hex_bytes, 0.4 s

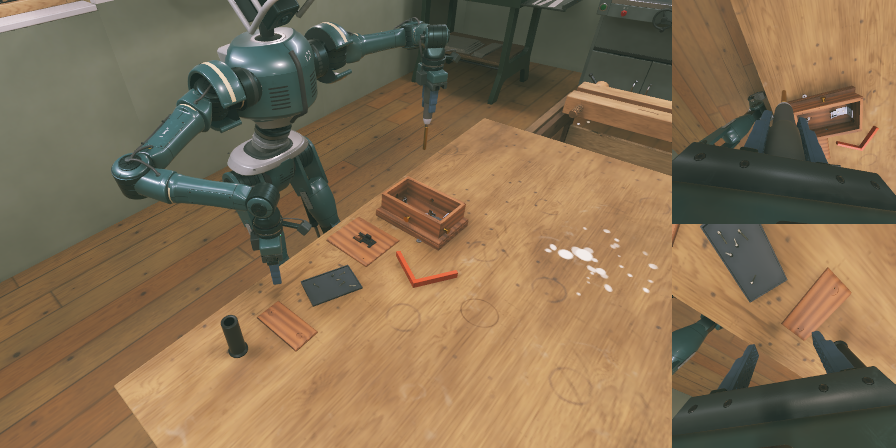R -183 762 745, 0 100 1, 14 1 -99, 76. L 265 600 1270, 0 100 0, 28 0 -96, 35. Base. Camera 905, -3 65 76, 100 5 0

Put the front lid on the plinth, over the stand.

83B9C69F87FB808DB53F9800800800800800800FF5800800800
